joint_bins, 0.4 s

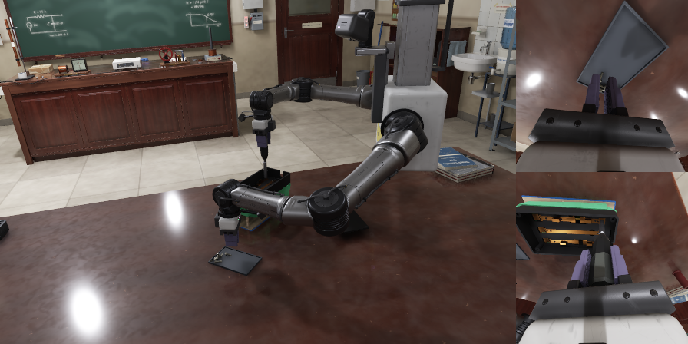R joints 93 18 -86 90 93 -95 84, 533 -24 243, -1 0 -100, -21 -98 0, 29. L joints 60 53 -64 82 72 -89 -152, 572 406 62, 1 1 -100, -6 100 1, 12. Torso joints 264. Base. Camera 248 1432 779, 19 -89 -41, -98 -19 -6

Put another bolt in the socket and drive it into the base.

126 128 127 129 126 130 129 1 128 128 128 128 128 128 128 32 128 128 128 128
